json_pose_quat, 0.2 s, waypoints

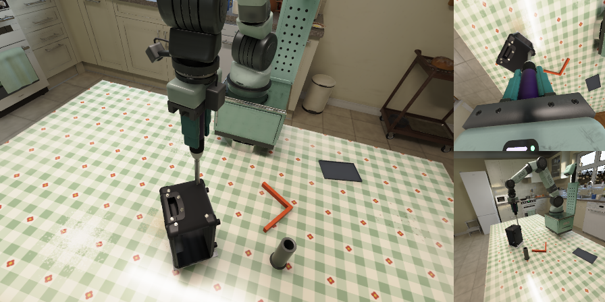R 455 -49 364, -1 0 -100, -99 14 1, 30. Camera 764 76 651, -70 -14 -70, -28 95 9
{"arm": {"position": [0.455, -0.049, 0.364], "rotation": [0.003, 0.657, -0.754, -0.005], "gripper": 0.030}}

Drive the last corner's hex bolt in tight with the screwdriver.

{"arm": {"position": [0.458, -0.051, 0.364], "rotation": [-0.003, 0.656, -0.754, 0.004], "gripper": 0.000}}
